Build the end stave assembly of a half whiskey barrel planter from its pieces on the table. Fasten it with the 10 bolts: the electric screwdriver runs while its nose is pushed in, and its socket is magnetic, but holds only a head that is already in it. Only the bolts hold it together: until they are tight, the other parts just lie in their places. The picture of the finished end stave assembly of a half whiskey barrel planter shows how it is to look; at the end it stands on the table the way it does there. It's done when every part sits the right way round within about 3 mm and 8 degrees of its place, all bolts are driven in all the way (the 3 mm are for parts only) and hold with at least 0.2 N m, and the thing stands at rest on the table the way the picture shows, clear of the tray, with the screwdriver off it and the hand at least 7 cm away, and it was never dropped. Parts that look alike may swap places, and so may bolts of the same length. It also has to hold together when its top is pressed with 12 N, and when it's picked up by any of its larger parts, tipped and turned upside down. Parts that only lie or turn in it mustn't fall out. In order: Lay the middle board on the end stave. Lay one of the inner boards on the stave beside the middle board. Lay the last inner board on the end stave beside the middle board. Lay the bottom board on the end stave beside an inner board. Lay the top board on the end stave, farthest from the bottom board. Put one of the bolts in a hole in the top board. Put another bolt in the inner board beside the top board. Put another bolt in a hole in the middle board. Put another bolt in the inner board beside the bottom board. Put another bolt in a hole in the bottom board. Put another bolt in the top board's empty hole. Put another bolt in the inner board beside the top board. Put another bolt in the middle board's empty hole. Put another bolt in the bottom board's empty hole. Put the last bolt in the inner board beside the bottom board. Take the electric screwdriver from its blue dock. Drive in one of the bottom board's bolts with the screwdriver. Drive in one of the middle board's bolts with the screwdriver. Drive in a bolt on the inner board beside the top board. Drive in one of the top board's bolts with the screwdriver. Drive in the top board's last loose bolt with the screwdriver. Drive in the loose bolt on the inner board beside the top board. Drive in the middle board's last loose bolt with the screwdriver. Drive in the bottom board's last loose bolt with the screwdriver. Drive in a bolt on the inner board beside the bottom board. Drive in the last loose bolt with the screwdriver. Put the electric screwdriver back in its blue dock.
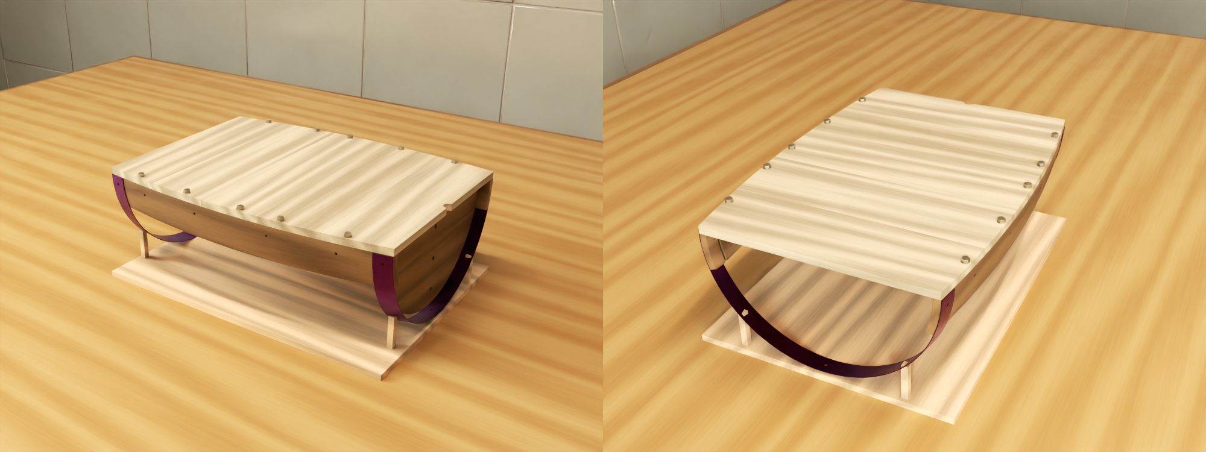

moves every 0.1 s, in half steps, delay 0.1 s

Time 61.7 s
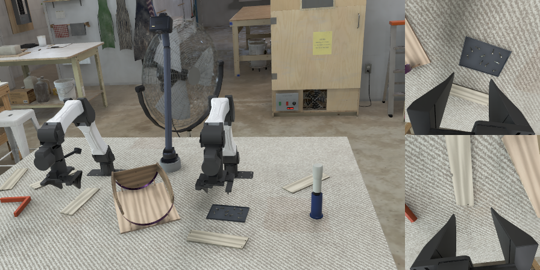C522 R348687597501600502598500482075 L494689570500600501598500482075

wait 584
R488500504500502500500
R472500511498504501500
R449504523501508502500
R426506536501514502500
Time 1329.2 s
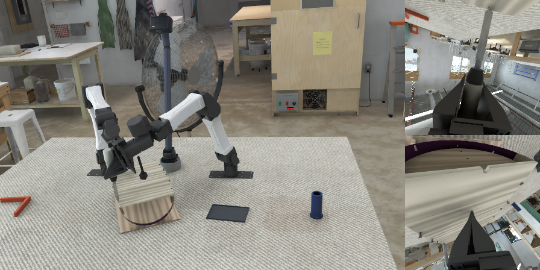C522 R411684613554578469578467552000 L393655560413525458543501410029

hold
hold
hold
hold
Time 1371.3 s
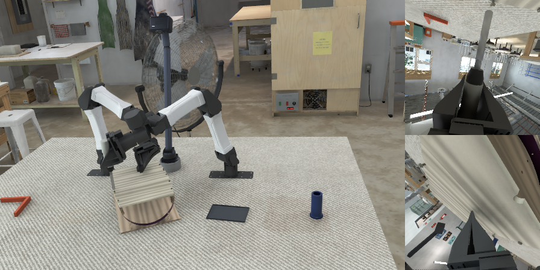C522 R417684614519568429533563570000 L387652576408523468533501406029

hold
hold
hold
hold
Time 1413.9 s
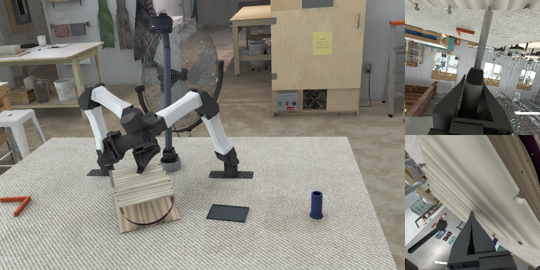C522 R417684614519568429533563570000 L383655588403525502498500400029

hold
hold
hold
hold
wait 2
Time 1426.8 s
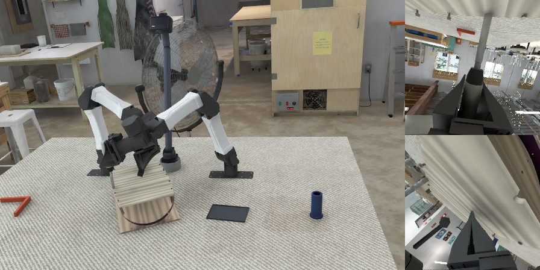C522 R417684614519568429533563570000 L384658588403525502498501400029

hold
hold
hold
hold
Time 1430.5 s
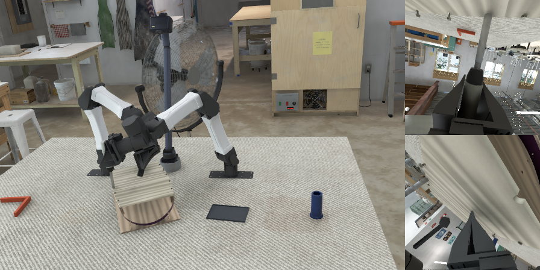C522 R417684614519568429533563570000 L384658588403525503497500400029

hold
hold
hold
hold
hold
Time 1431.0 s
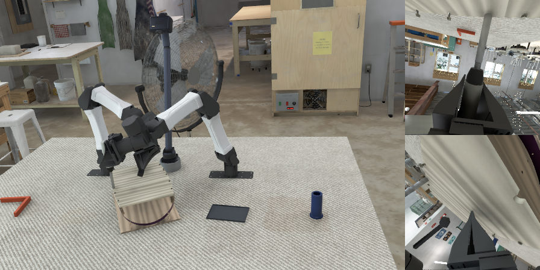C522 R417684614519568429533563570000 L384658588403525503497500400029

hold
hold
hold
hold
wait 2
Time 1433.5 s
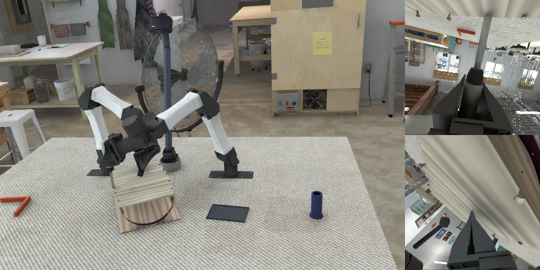C522 R417684614519568429533563570000 L384658588403525503497500400029

hold
hold
hold
hold
hold
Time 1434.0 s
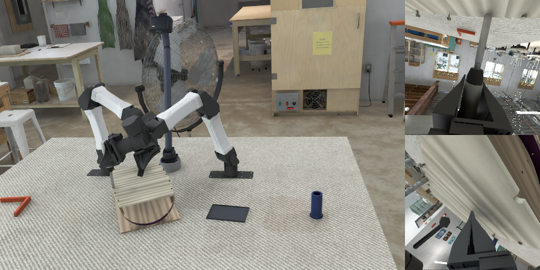C522 R417684614519568429533563570000 L384658588403525503497500400029

hold
hold
hold
hold
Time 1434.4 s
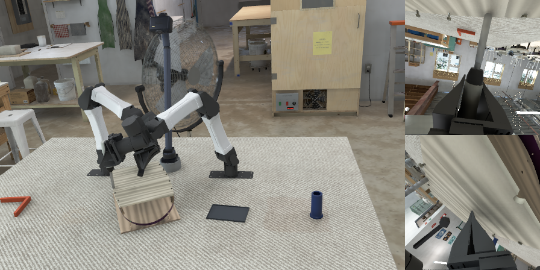C522 R417684614519568429533563570000 L384658588403525503497500400029

hold
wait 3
L534636516530494459500
L514572509515496478500
L502506499500498496500
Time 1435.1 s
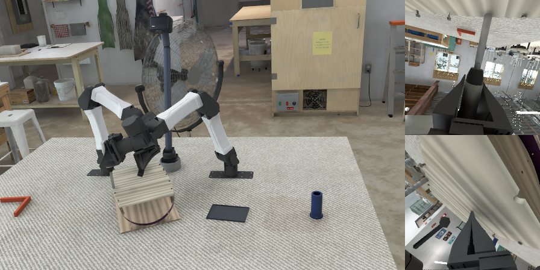C522 R417684614519568429533563570000 L384657589403524503497500400029

L499446494487498514500
L496400493478500526500
L493366499472502536500
L492344502469502539500
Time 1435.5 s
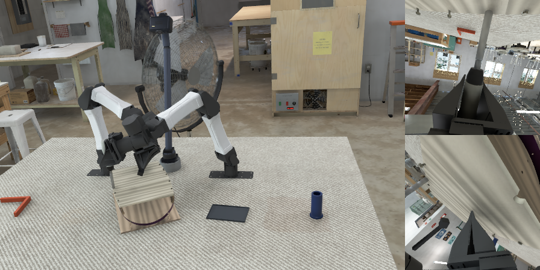C522 R417684614519568429533563570000 L384655588403523502497499400029

L495334498467502540500
L495336498468502538500
L494358501474502532500
L501398502484500520500
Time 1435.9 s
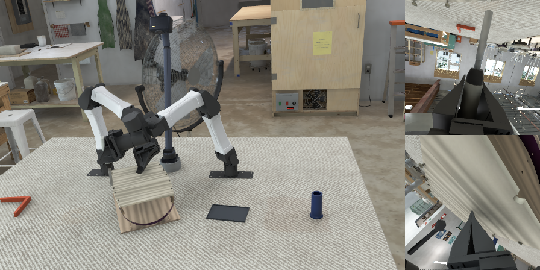C522 R417684614519568429533563570000 L383649588402518502497495400029

L503430505492500511500
L501452511496504505500
L487468527494516501500
L477478546489534497500
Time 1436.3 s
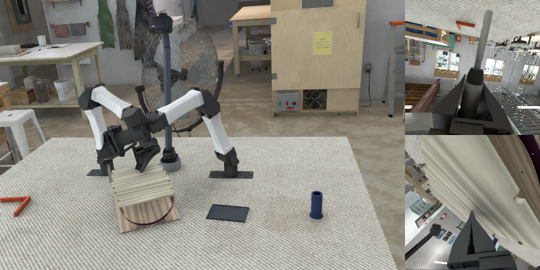C522 R417684614519568429533563570000 L384648589402522503497497400029

L466484575485554494500
L465484603486572496500
L468478626489582501500
L479466634493584508500
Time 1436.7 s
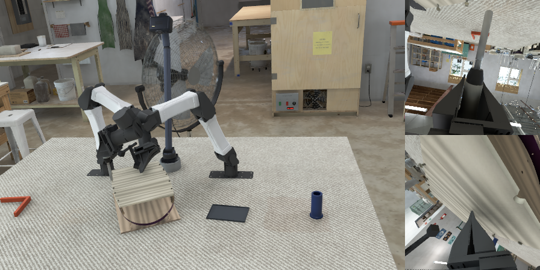C522 R417684614519568429533563570000 L379652602410531531466496406029

L491456626499576514500
L499454603502562517500
L505458577503544519500
L505466552502530517500
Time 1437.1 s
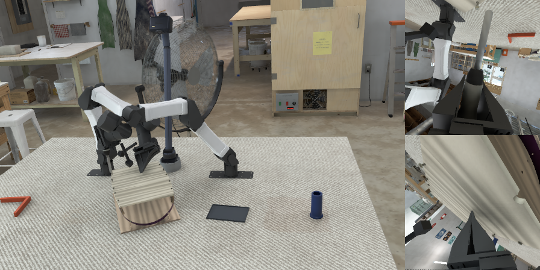C522 R417684614519568429533563570000 L378651621430529565432497427029

L503474530500518516500
L499478514
L499480510
L501478511
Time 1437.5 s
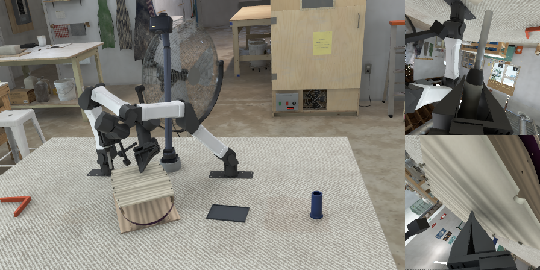C522 R417684614519568429533563570000 L379651625434527570426496433029

hold
hold
hold
hold
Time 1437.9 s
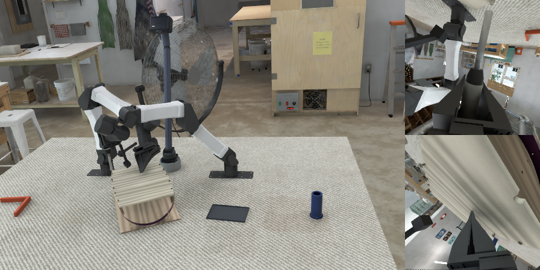C522 R417684614519568429533563570000 L379652625435528570426497433029

hold
hold
hold
hold
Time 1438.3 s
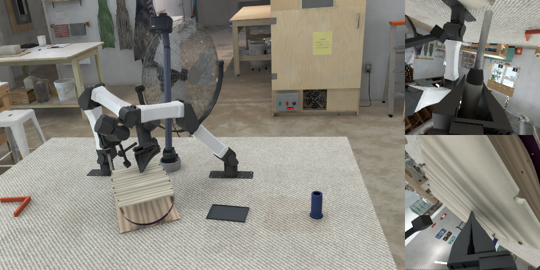C522 R417684614519568429533563570000 L379652625435528570426497433029

hold
hold
hold
hold
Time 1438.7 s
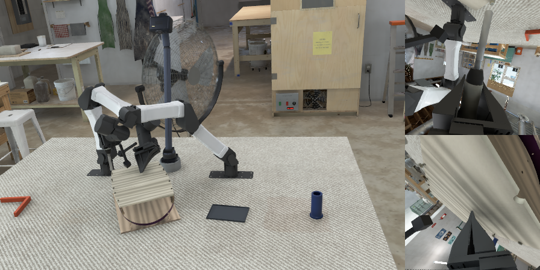C522 R417684614519568429533563570000 L379652625435528570426497433029

hold
hold
hold
hold
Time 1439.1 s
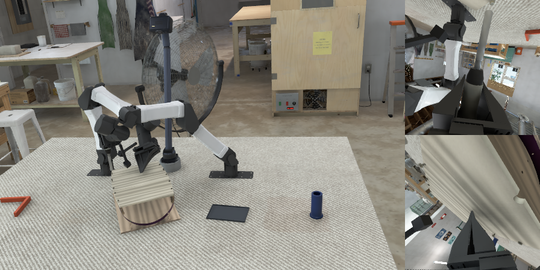C522 R417684614519568429533563570000 L379652625435528570426497433029

hold
hold
hold
hold
hold
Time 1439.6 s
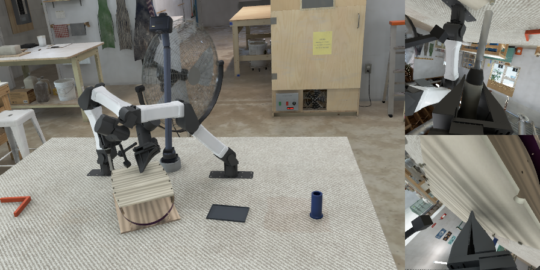C522 R417684614519568429533563570000 L379652625435528570426497433029

hold
hold
hold
hold
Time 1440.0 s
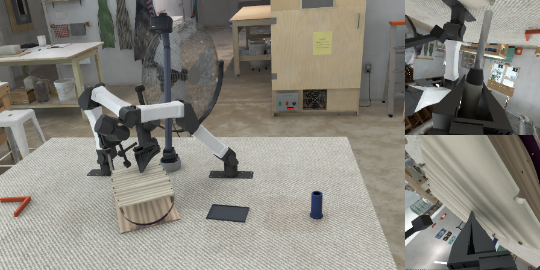C522 R417684614519568429533563570000 L379652625435528570426497433029

hold
hold
hold
hold
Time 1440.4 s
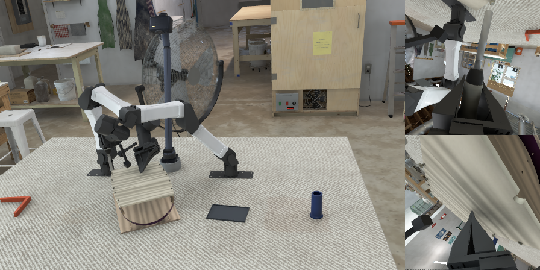C522 R417684614519568429533563570000 L379652625435528570426497433029

hold
hold
hold
hold
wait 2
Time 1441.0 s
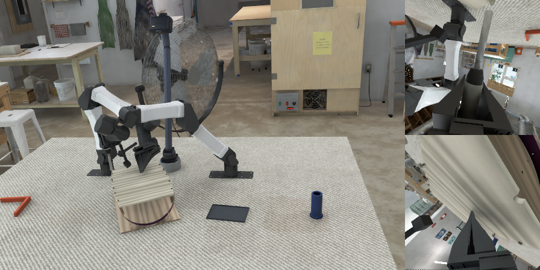C522 R417684614519568429533563570000 L379652625435528570426497433029

hold
hold
hold
hold
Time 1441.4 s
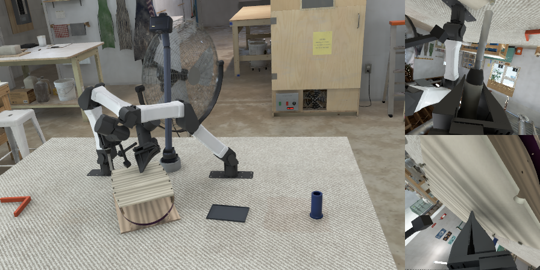C522 R417684614519568429533563570000 L379652625435528570426497433029

hold
hold
hold
hold
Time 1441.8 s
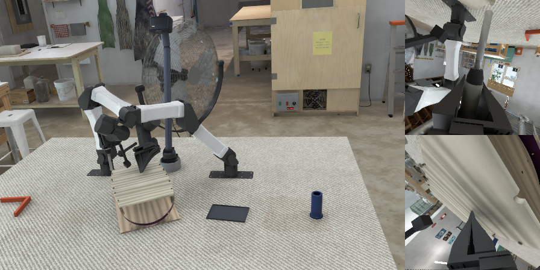C522 R417684614519568429533563570000 L379652625435528570426497433029

hold
hold
hold
hold
hold
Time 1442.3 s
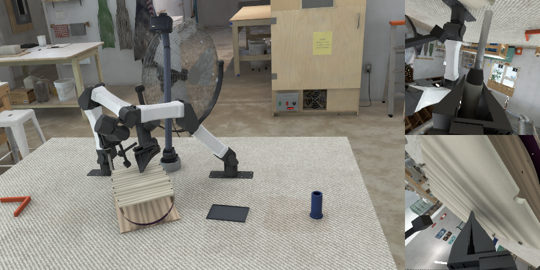C522 R417684614519568429533563570000 L379652625435528570426497433029

hold
hold
hold
hold
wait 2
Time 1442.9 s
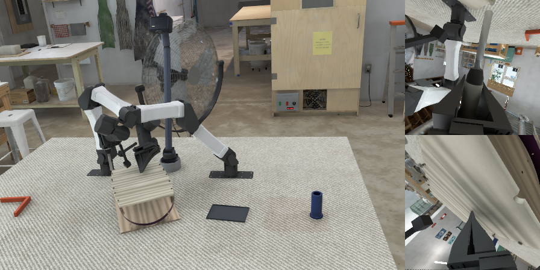C522 R417684614519568429533563570000 L379652625435528570426497433029

hold
hold
hold
hold
hold
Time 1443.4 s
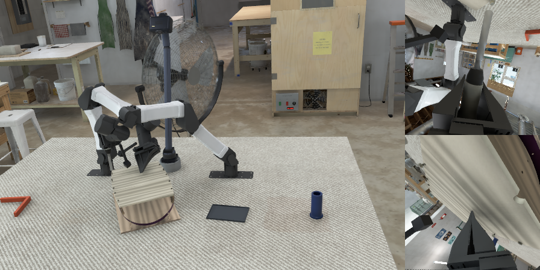C522 R417684614519568429533563570000 L379652625435528570426497433029

hold
hold
hold
hold
hold
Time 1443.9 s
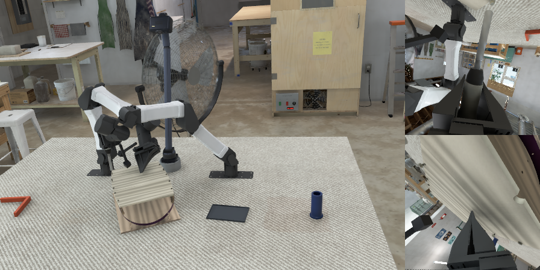C522 R417684614519568429533563570000 L379652625435528570426497433029

hold
hold
hold
hold
hold
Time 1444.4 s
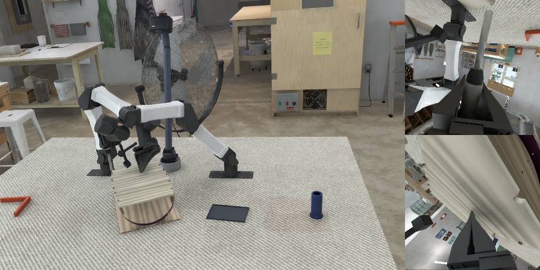C522 R417684614519568429533563570000 L379653625435528570426497433029

hold
hold
hold
hold
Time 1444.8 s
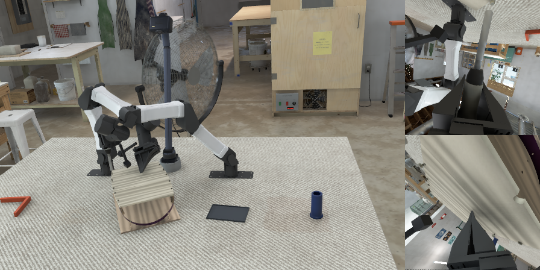C522 R417684614519568429533563570000 L379653625435528570426497433029

hold
hold
hold
hold
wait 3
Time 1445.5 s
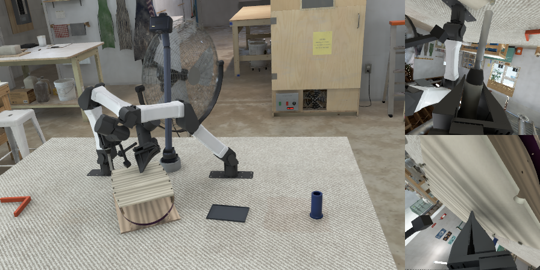C522 R417684614519568429533563570000 L379653625435528570426497433029

hold
hold
hold
hold
hold
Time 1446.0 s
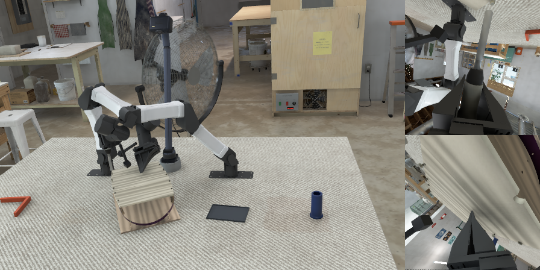C522 R417684614519568429533563570000 L379653625435528570426497433029

hold
hold
hold
hold
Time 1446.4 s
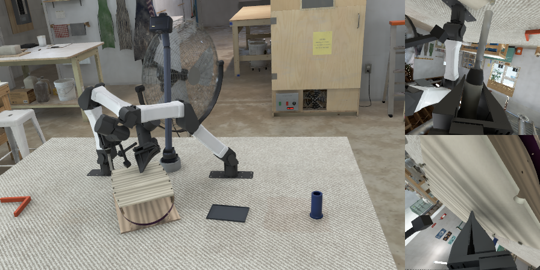C522 R417684614519568429533563570000 L379653625435528570426497433029

hold
hold
hold
L502464508
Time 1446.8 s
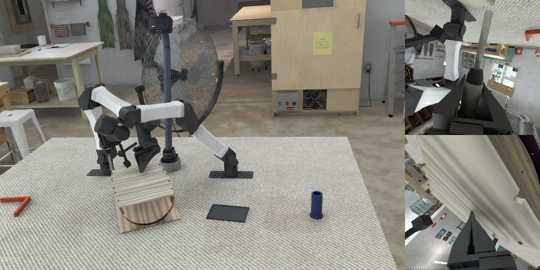C522 R417684614519568429533563570000 L379653625435528570426497433029

L502470504500504513500
L501474506
L501476506499504512500
L503472505
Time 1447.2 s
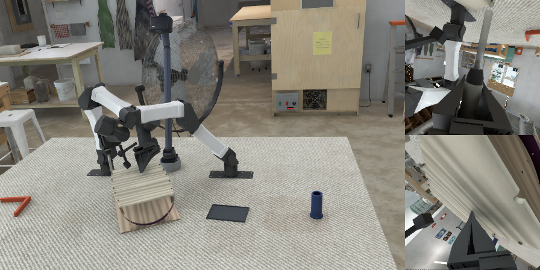C522 R417684614519568429533563570000 L378654625434527570426497432029

L503466505
L503468505
L502470504
L502474504499502510500
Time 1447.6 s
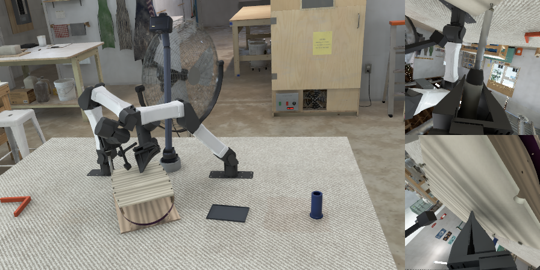C522 R417684614519568429533563570000 L379655624434527570426497432029

L505478504499502507500
L505482502500502504500
L506482503500502504500
L505484504501502502500
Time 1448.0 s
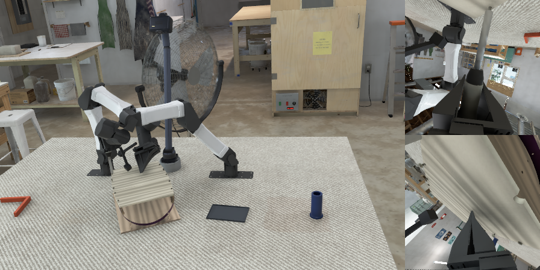C522 R417684614519568429533563570000 L379656624434528570426498432029

L500486509
L498484513500502504500
L498484508
L499484510
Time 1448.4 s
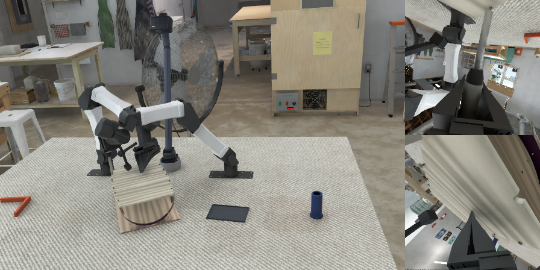C522 R417684614519568429533563570000 L378656625435528570426498432029

L499484510
hold
hold
L499484510
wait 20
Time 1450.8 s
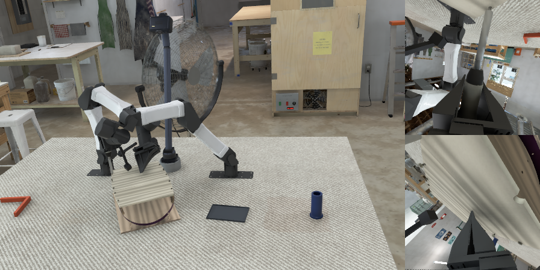C522 R417684614519568429533563570000 L378656625434528570427498432029

hold
hold
hold
hold
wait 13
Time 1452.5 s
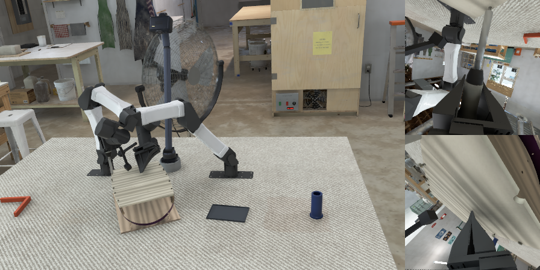C522 R417684614519568429533563570000 L378656625434528570427498432029

hold
hold
hold
hold
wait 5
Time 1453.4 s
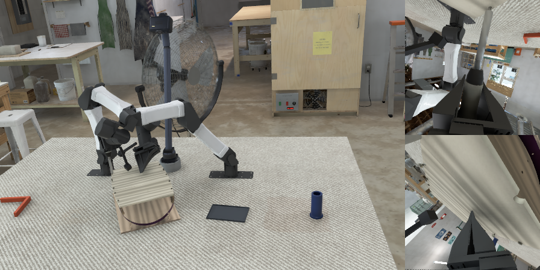C522 R417684614519568429533563570000 L378656625434528570427498432029

hold
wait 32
L500488504500502504500
L504496495499500503500
L507512492499500498500
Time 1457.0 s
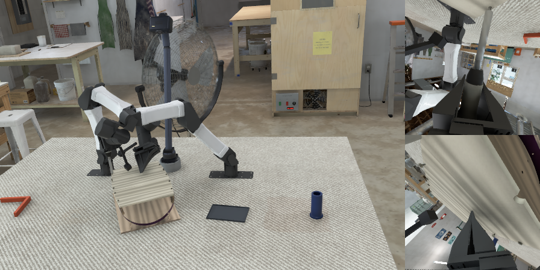C522 R417684613519568429533563570000 L378656625434528570427498432029

L508536493501498490500
L510556493504496482500
L510578490505492475500
L512592489505490468500
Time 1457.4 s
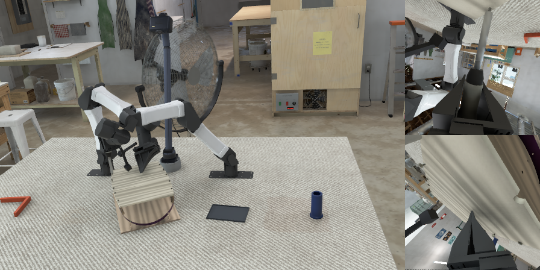C522 R417684613519568429533563570000 L379657625435528570426498432029

L516606487507490462500
L517612486506488460500
L517614489
hold
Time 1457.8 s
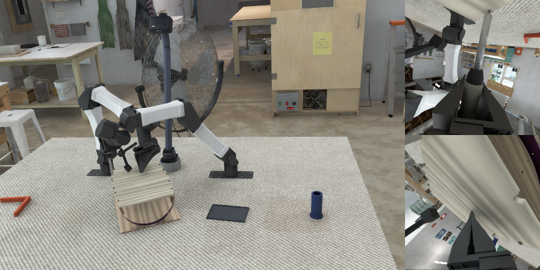C522 R417684614519568429533563570000 L379658624434528570427498432029

hold
L516614487
hold
hold
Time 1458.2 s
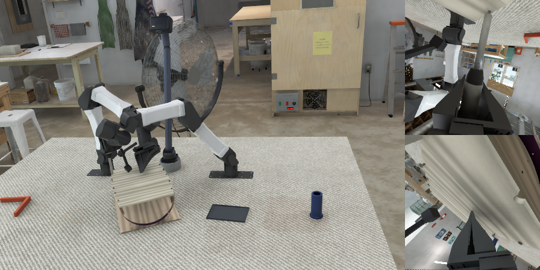C522 R417684613519568429533563570000 L379658624434528570427498432029

hold
hold
hold
hold
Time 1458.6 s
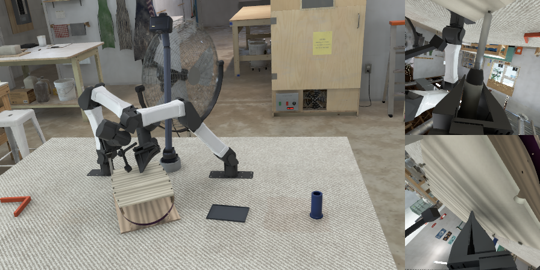C522 R417684613519568429533563570000 L379658624434528570427498432029

hold
hold
hold
hold
